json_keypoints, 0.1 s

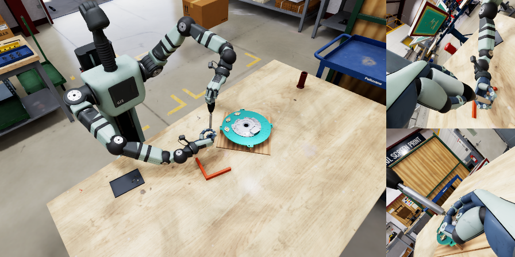R 533 217 137, -49 86 16, 87 49 0, 0, tips 15 34 90, 16 45 91, 6 37 58, -8 35 52. L 518 241 294, 10 -23 -97, -27 93 -25, 27, tips 13 -19 105, 20 -59 105, 6 -58 105, -8 -36 47. Base. Camera 1124 -329 983, -56 41 -72, 65 75 -7
{"right": {"points": [591.6, 113.7, 118.3, 524.6, 212.0, 137.3, 542.0, 221.8, 137.2], "thumb": [14.8, 33.5, 90.0], "index": [15.9, 44.8, 91.2], "middle": [5.7, 36.6, 57.6], "ring": [-8.4, 34.6, 51.6]}, "left": {"points": [505.5, 269.2, 409.9, 511.1, 263.0, 287.9, 523.9, 219.5, 299.7], "thumb": [13.2, -18.9, 104.6], "index": [20.2, -58.5, 105.1], "middle": [5.6, -58.3, 105.2], "ring": [-8.5, -36.0, 47.1]}, "base": [0.0, 0.0, 0.000]}

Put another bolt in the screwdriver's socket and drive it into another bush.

{"right": {"points": [591.5, 114.0, 118.9, 524.4, 212.2, 137.9, 541.8, 222.1, 137.9], "thumb": [15.8, 36.6, 89.0], "index": [16.9, 39.8, 87.2], "middle": [5.7, 36.6, 57.7], "ring": [-8.4, 34.6, 50.5]}, "left": {"points": [506.5, 265.9, 411.5, 513.9, 254.0, 291.2, 521.9, 224.4, 298.8], "thumb": [16.4, -48.0, 94.0], "index": [18.2, -43.3, 100.1], "middle": [5.7, -46.4, 101.0]}, "base": [0.0, 0.1, 0.000]}
